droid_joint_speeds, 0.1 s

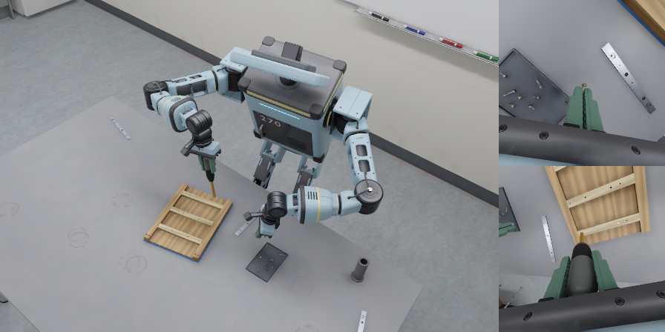R joints 111 41 -74 114 -85 93 73, 451 -135 992, -1 19 -98, 0 -98 -19, 31. L joints 100 37 -87 99 -97 72 -1, 504 122 827, 0 -25 -97, -88 -46 12, 2. Torso joints 408. Base. Camera 1486 517 2212, -65 -30 -70, -48 87 7

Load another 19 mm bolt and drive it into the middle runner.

[-0.28, 0.29, 0.35, -0.11, 0.27, -0.54, -0.44, 1.00, -0.21, 0.02, 0.18, 0.17, 0.21, -0.68, -0.71, 1.00, -0.002, 0.000, 0.000, 0.00]
